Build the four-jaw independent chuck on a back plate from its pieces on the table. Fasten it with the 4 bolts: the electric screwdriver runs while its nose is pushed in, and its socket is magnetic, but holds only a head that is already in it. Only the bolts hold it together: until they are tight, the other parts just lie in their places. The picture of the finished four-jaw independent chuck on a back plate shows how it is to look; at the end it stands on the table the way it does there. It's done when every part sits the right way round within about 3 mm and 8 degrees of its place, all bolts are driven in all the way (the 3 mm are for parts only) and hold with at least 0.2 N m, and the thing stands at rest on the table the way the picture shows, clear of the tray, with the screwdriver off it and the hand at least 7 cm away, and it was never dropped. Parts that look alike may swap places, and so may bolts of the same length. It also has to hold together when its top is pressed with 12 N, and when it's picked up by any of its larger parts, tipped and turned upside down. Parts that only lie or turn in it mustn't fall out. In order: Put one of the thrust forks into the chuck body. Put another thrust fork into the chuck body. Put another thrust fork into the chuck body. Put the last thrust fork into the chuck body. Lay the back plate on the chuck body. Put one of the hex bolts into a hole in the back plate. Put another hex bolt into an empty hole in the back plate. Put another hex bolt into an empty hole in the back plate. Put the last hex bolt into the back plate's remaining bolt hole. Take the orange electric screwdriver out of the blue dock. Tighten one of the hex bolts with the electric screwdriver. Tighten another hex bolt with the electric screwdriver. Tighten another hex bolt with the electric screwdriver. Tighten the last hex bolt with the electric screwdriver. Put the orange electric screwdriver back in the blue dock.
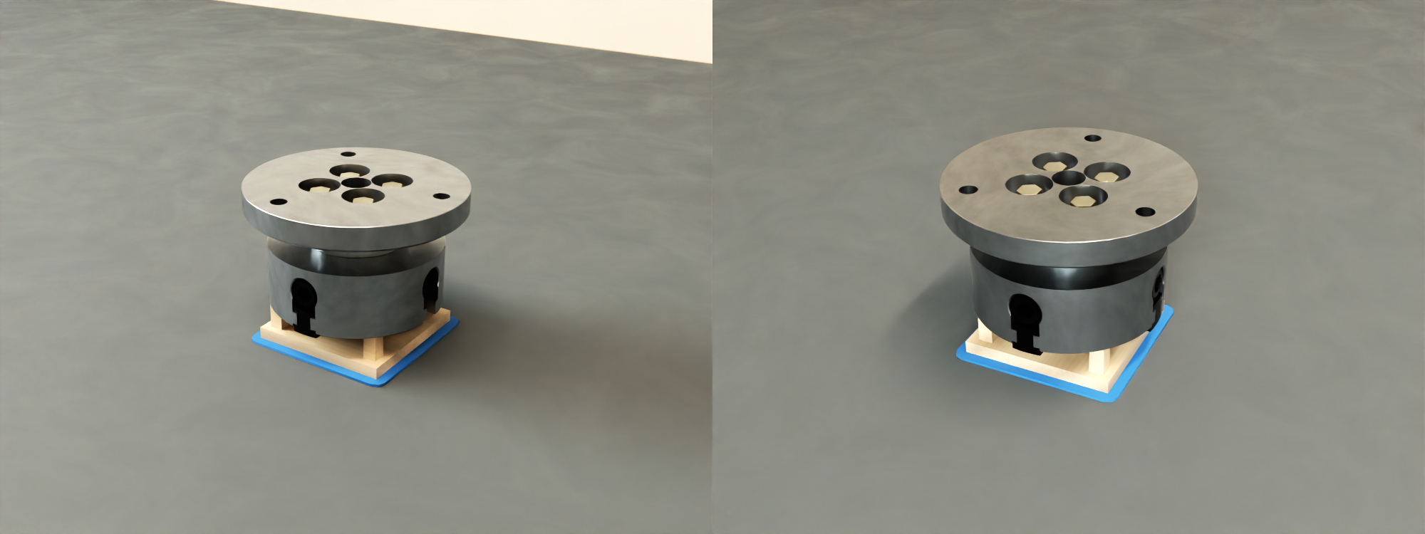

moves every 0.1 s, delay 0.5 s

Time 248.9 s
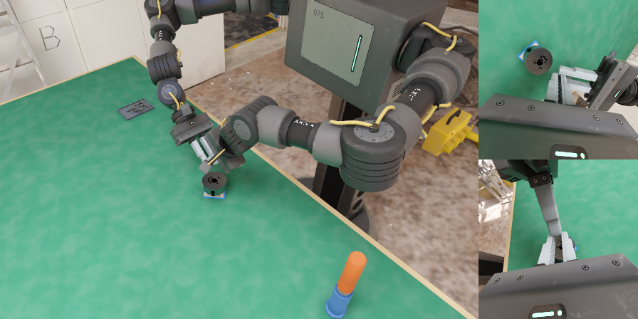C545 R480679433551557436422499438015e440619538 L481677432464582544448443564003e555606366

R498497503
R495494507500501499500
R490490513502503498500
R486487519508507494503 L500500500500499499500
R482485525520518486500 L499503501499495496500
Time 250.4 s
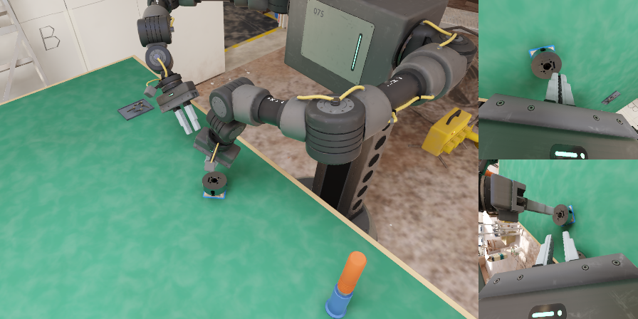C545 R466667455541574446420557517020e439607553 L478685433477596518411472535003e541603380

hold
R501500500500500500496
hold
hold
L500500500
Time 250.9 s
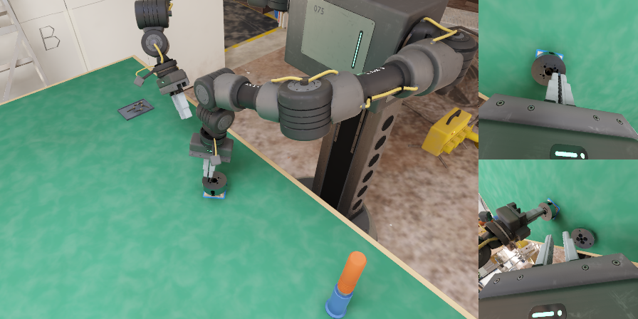C545 R461665465536582454448558563022e440601558 L477691433486599500401486509003e531604396

hold
R500500500
hold
hold
hold
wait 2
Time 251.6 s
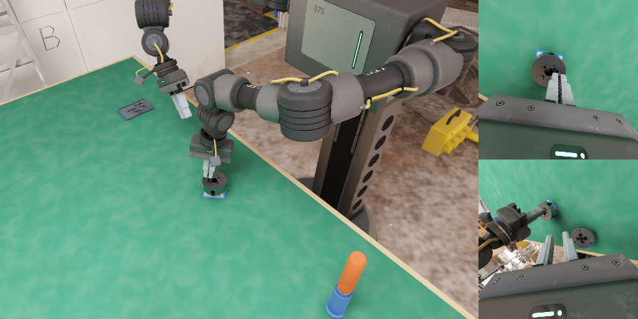C545 R461665465535582455449557564019e440601558 L477692432486599500401486509003e531605396

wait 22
L500501500
L501502501501500500500
L501504501
L500505501
L500506500
L499505500
L500505500
L500504500
hold
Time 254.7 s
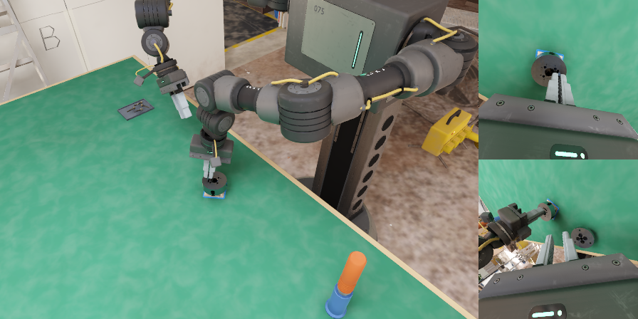C545 R461665465535582455449557564019e440601558 L478693433486599501401486509003e531605395

L501501499
L502501499
hold
L502501499500500499500
L502501499500500498500
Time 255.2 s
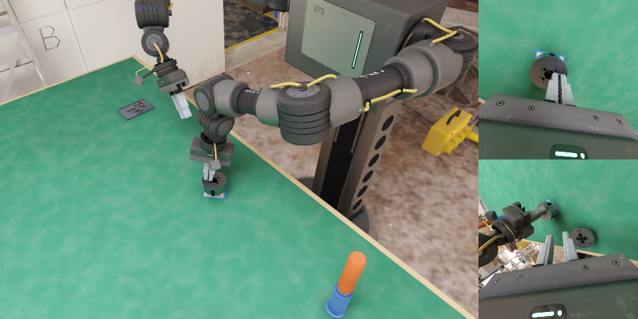C545 R461665465535582455449557564019e440601558 L477695433486599501401486509003e531607396

hold
L502500500499500497500
L502500500499500497500
L502500501500500497500
L502501501500500496500
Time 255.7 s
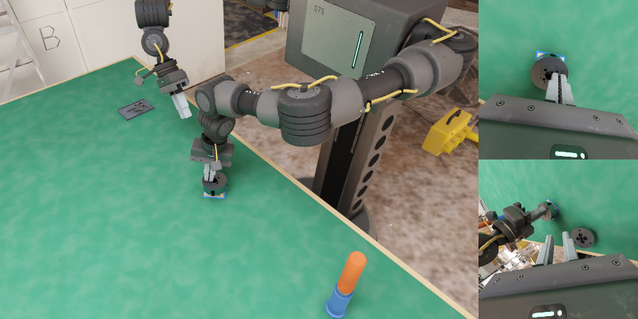C545 R461665465535582455449557564019e440601558 L478695433486599501401486509003e531607395

L501501501500500495500e494496511
L501501500499500495500
L501501499499500495500e494493514
L500500499499500495500
L500501499500500496500
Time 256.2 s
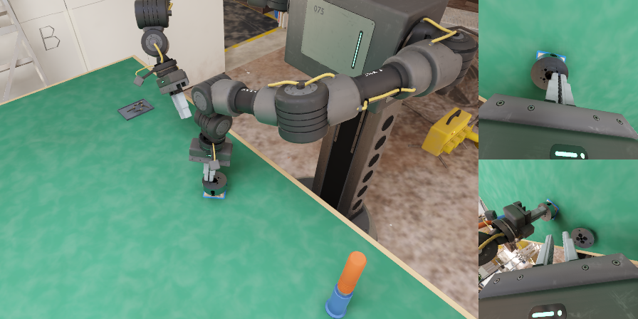C545 R461665465535582455449558564019e440601558 L478695433489599500401489509003e530607397

hold
L500500500500500499500
hold
hold
hold
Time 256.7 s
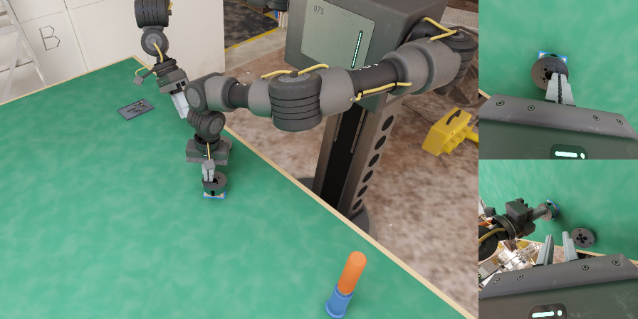C545 R461664465535582454449558564019e440601558 L478696433498600500400498509003e527604403

hold
hold
hold
hold
hold
hold
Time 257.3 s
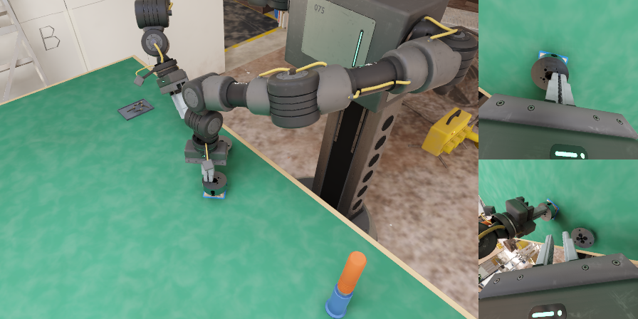C545 R461665465535582455449557564019e440601558 L478696433500600500400500509003e527605405

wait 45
R500500500500500500507 L500500500500500500514
R503503502501498502500 L500500500500500500511
R507507505502494506531
R516516511504486514500 L501497500
R525524518506477521540 L501494500
R530530523509470524540 L505485495503505502500
R530532524511467525540 L513476489506512505500
R530532523513466523540e500495442 L522469480510518510500
R530531521515466521540e505489430 L530468474512522513505
R524528517514472516540e509488432 L535470470512524515500e561486425
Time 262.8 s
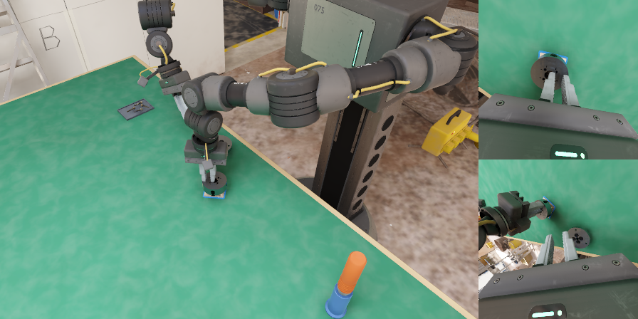C545 R464668467532586460439551561019e440600556 L478696433500600500400500509014e527605405

R515524512510480511532e510491446 L537471468511525517500
R507516506506489505500 L536470469510524518500
R503511504 L536472471509523518500
R501506502 L534475472508521517500
L531476473507519517500
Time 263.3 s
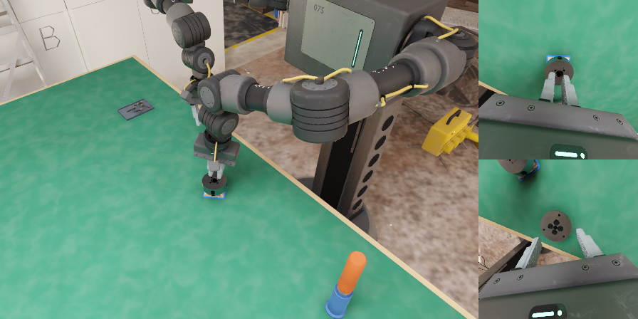C545 R478684478509599489403511521076e439598533 L485685427490599512405486529015e539598384

R500500500 L524482479505514514503
L516488487503509509500
L507494495502505504500
L502498498501502501496
L500500500
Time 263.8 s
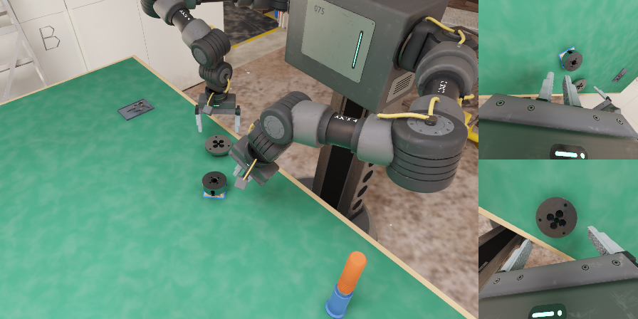C545 R483691482500600500400500502108e442597518 L502671411471589535432455558019e573595355

hold
hold
hold
hold
hold
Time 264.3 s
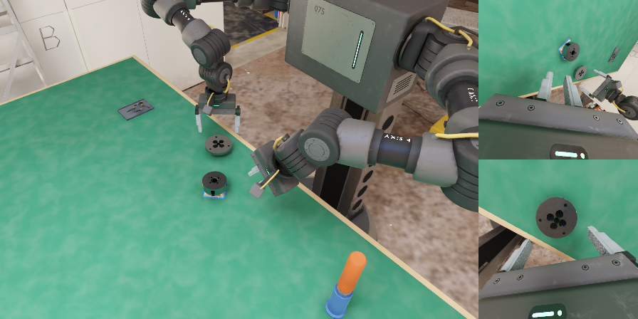C545 R483691482500600500400500502108e442597518 L509665405464582545449443564022e590597349

hold
hold
hold
hold
hold
hold
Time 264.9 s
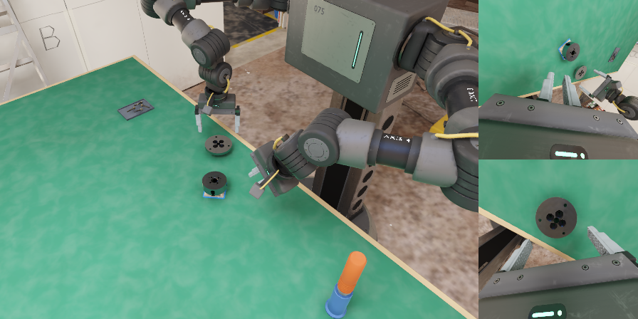C545 R483691482500600500400500502108e442597518 L509665405465582545449443564018e590597349

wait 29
R500501499
R500504496
R500508493500500500496
R500514489
R500518487e503512488
R500521490
R499521495
R500518499
R500515500
R500510500
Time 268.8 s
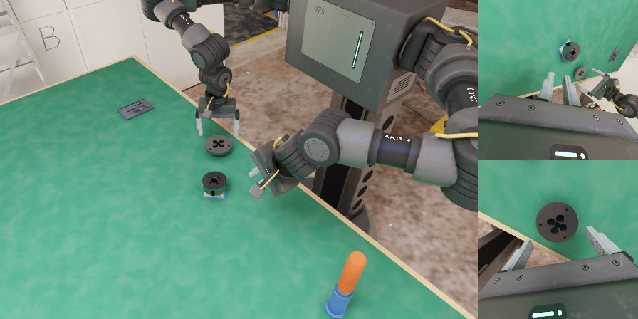C545 R483694479500600500400500502104e442599516 L509665405465582545449443564018e590597349

R500506499
hold
hold
R500500500500500500466
hold
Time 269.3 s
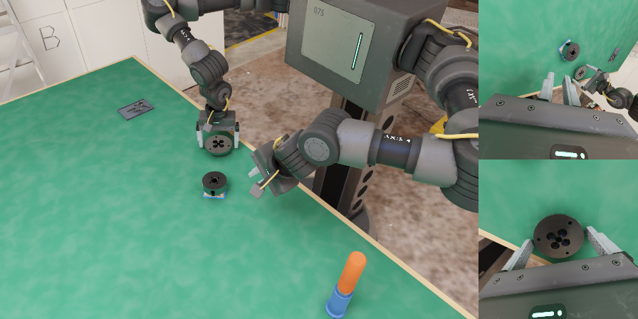C545 R482704477500600500400500502104e443607513 L509665405465582545449443564018e590597349

hold
hold
hold
hold
hold
